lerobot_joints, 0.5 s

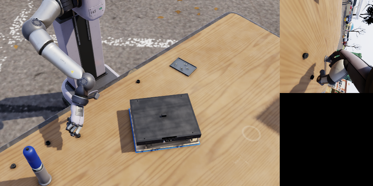R joints 109 54 48 76 -127 -68 46, 566 -468 827, -27 -57 -77, 91 -41 -2, 19, tips 14 17 91, 14 61 92, 6 36 62, -8 34 55. Torso joints 658. Base. Camera 1203 -682 1788, -47 43 -77, 66 75 1
{"j1.pos": 109.3, "j2.pos": 54.5, "j3.pos": 48.2, "j4.pos": 75.7, "j5.pos": -126.9, "j6.pos": -67.9, "j7.pos": 46.2, "grip.pos": 23, "thumb_x.pos": 13.7, "thumb_y.pos": 17.4, "thumb_z.pos": 90.9, "index_x.pos": 13.7, "index_y.pos": 61.4, "index_z.pos": 91.6, "middle_x.pos": 5.5, "middle_y.pos": 36.4, "middle_z.pos": 62.2, "ring_x.pos": -8.1, "ring_y.pos": 34.2, "ring_z.pos": 55.4, "t1.pos": 657.7, "forward.pos": 0.0, "left.pos": 0.0, "turn_left.pos": 0.0}

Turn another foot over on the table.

{"j1.pos": 103.7, "j2.pos": 46.6, "j3.pos": 45.0, "j4.pos": 72.2, "j5.pos": -129.8, "j6.pos": -69.7, "j7.pos": 48.9, "grip.pos": 24, "thumb_x.pos": 13.9, "thumb_y.pos": 16.5, "thumb_z.pos": 90.9, "index_x.pos": 13.2, "index_y.pos": 61.4, "index_z.pos": 91.4, "middle_x.pos": 5.5, "middle_y.pos": 36.4, "middle_z.pos": 62.3, "ring_x.pos": -8.1, "ring_y.pos": 34.2, "ring_z.pos": 55.5, "t1.pos": 657.8, "forward.pos": 0.0, "left.pos": 0.0, "turn_left.pos": 0.0}
